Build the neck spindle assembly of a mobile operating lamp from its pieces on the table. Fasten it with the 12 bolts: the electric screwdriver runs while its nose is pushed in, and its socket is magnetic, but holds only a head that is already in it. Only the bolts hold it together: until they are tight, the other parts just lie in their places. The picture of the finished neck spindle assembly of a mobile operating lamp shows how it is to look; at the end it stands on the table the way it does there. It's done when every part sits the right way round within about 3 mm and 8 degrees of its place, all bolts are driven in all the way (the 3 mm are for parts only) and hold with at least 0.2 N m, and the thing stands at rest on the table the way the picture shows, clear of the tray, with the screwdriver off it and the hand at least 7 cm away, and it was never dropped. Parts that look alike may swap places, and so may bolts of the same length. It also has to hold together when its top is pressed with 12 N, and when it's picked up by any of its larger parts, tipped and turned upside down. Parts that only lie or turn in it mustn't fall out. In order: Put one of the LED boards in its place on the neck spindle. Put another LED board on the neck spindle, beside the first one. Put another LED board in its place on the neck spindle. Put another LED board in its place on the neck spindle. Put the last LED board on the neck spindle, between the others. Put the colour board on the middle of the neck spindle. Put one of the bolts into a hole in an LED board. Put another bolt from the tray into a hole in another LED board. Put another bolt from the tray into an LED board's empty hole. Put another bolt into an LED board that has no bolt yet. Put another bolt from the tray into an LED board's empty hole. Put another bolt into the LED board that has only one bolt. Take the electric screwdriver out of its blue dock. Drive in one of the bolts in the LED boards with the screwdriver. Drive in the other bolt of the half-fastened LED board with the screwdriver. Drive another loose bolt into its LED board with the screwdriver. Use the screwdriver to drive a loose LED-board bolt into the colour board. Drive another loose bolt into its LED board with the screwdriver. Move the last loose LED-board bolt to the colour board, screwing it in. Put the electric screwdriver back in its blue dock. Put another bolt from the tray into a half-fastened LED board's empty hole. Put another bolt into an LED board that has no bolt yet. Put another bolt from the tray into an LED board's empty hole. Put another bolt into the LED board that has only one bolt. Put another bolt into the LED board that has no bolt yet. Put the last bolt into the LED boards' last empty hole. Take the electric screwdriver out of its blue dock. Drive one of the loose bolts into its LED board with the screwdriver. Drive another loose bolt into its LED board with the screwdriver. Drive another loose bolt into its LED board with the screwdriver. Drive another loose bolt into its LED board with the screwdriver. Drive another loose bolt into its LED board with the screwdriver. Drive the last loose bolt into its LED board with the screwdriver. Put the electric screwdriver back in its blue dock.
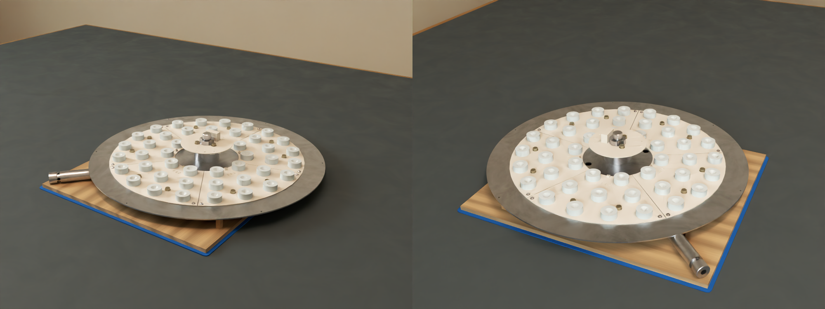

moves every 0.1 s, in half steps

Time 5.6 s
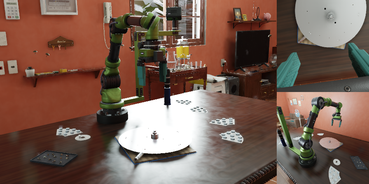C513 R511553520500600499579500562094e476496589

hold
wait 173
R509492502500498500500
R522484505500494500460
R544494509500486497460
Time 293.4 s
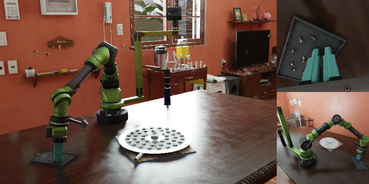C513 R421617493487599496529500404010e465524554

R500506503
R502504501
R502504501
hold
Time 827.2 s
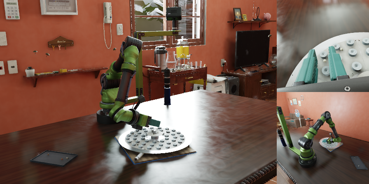C513 R517606559572540557562500422024e492519566

hold
hold
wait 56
R498490496500502503500
R495478491499504504500
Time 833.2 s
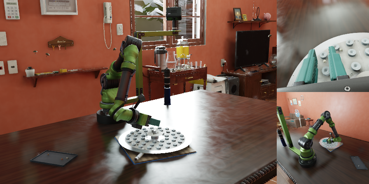C513 R517605559572541557562501421024e492518567

R487474477500510510500
R480474464499518517500
R474478449498524522500
R470482441498526522500
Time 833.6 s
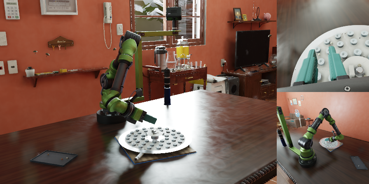C513 R512600550573551545549507413024e491513571

R466488440501528521500
R459492442503530522500e508500503
R456494443503530522500
R453494443504530521500
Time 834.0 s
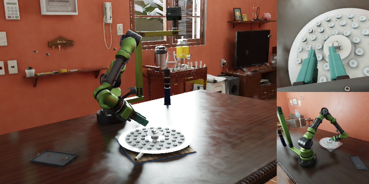C513 R503598537572562530527515405024e491513572

R449496445507530521500
R446500450507530521500
R444502451507530521500
R443502453507530521500
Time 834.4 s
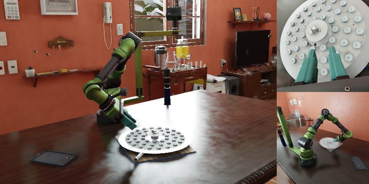C513 R491598525567572518501523403024e491515569

R439504457508530519500e505524481
R437504461510530520500
R435502459510528520500
R434502461510528520500
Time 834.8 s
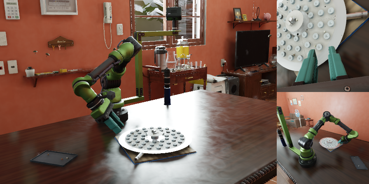C513 R476598516559580509476528407024e491520565

R432504464511530519500
R431504468511530519500
R431506471511528521500
R432510477511528521500
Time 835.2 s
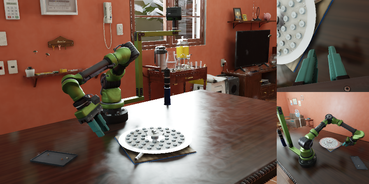C513 R461599510547588505452531418024e488525559

R430510478510528520500e493536474
R428510479510528520500
R428510482511528521500
R426512485510528523500
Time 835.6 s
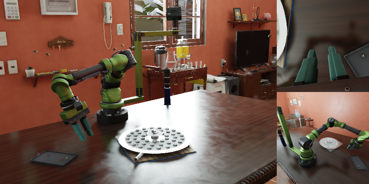C513 R445601505534594504431528433024e485533553

R426514487510528523500
R428514492510528523500
R428514494510526523500
R428516497510526523500
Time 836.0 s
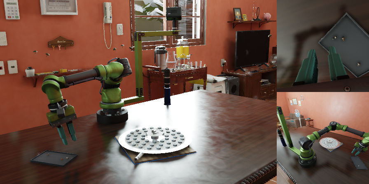C513 R429605504518598506415519451024e480541549

R428520502509526525500e484548482
R427522506509524525500
R434524506507522523500
R442526505507520521500
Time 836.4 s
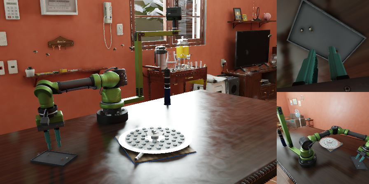C513 R414610505502599510405506468024e476551545

R458526502503514515500
R473526502503508510500
R487518500501504506500
R494508501500502503500
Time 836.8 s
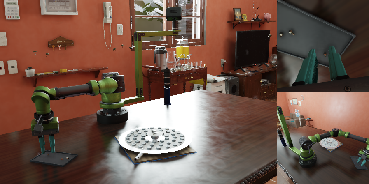C513 R409614505497599512403500474024e474557544

R500502500
hold
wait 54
R500500500500498500486
R497502500
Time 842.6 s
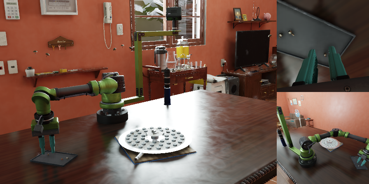C513 R409614505496599512404500474024e474557544

R496506499501496498500
R497508500
R499508502500498500500
R500508500
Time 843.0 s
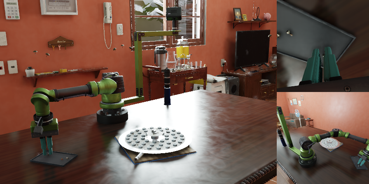C513 R408616505497599513404500472010e473557543

R500510500
R500510500
R500510500
R500508500
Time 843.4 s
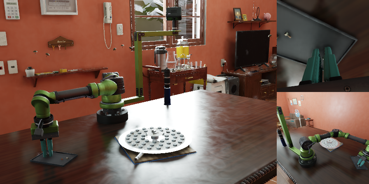C513 R408618505497599513404500472010e473559543

hold
R500504500
R498502499500500500490
hold
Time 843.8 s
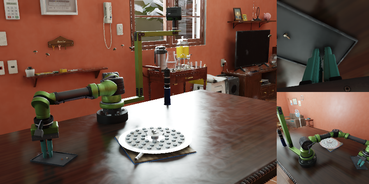C513 R408618505497599513404500472010e473559543

R500502500
hold
hold
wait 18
R503492500
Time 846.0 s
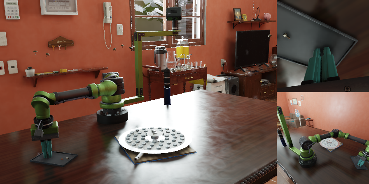C513 R408618505496599513404500472006e473559543

R504476501498500499500
R520460503494498495500e518474506
R545452507487496490500
R570452512481492485500
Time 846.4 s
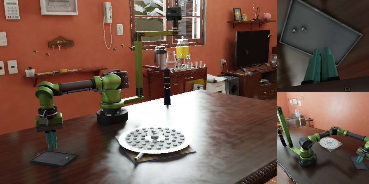C513 R415610506501600505405503469006e478553545

R586460517476490479500
R594470516475488477500e567450538
R600478512472488478500
R601480508470490479500
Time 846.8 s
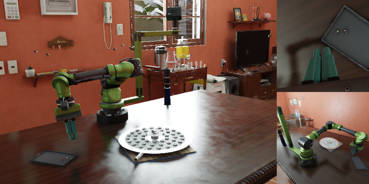C513 R436603509518597485409510460006e493542553

R602482506470490479500
R600484505470488479500
R600486505470490479500e554478550
R602488504469490481500
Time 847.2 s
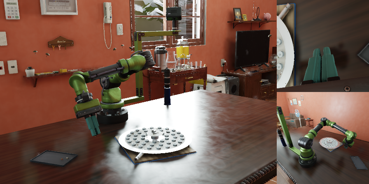C513 R458600510533588465414513451006e505535564

R603490502468490482500
R604492500468490482500
R602496496468492482500e550512552
R600500492468492482500
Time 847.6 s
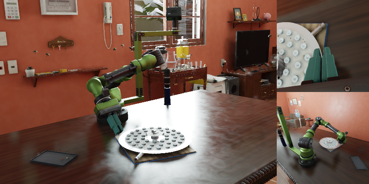C513 R481599510546572448419510442006e517535576

R600504492468492485500
R599506494467494484500e549538554
R597508493467494484500
R587512492470494487500
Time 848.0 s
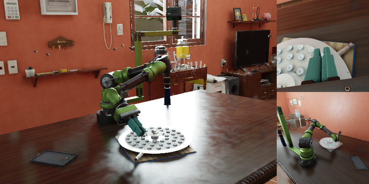C513 R502600508556552436423504436006e528543588

R575520493473496489500
R553526494481498492500e522546527
R532528498488500496500
R516522500
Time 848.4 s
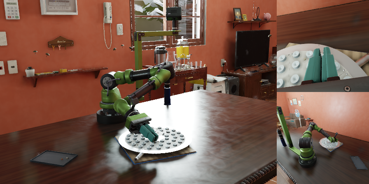C513 R513606507559540430424499435006e532552594

R506510499
hold
hold
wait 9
R500502503
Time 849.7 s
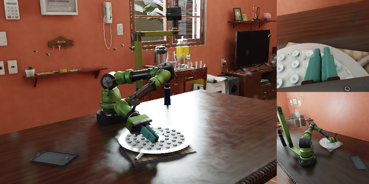C513 R513606507559540430424499435006e533552594

R501506506
R501510506
R500510503
R500508500
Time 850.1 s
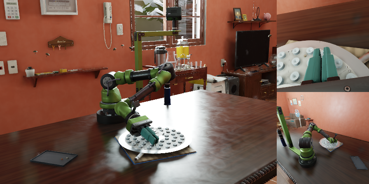C513 R513608508559540430424499435006e533553595

R498506499
R498506499
R500506500
R502506501
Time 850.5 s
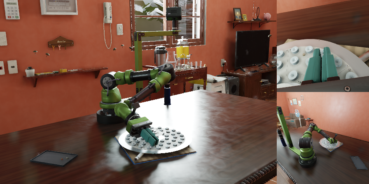C513 R513610508559540430424499435006e533554594

R502504501
R500504503
hold
hold
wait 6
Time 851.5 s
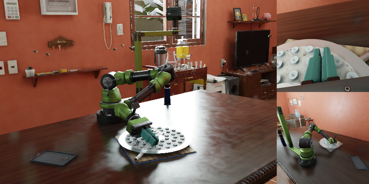C513 R513610508559540430424499435006e533554594

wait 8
R500504500
R500502500
R501502498
R504502498
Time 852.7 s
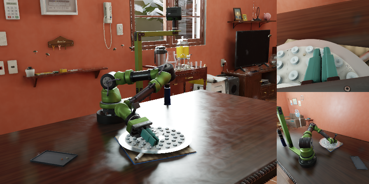C513 R513610508559540430424499435006e533554594

R504504498
R504504498
hold
hold
R498500499
